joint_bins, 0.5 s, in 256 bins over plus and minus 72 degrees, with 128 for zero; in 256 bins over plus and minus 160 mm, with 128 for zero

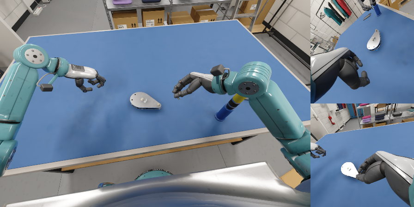R joints 20 41 -14 136 54 -75 75, 419 -128 924, -9 76 -65, 96 -10 -26, 5, tips 16 37 124, 21 57 125, 4 58 125. L joints 48 33 -26 91 71 -86 -41, 536 203 863, 0 0 -100, -35 93 0, 9, tips 17 -30 107, 18 -64 108, 7 -44 74. Torso joints 257. Base. Head -8 58. Camera 157 -10 1296, 52 -7 -85, -14 -99 0

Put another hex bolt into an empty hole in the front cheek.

133 106 106 95 144 166 79 0 128 128 128 128 128 128 128 128 128 128 128 128 128 128 128 128 24 128 128 128 128 128 128 128 128 128 128 128 128 128 128 128
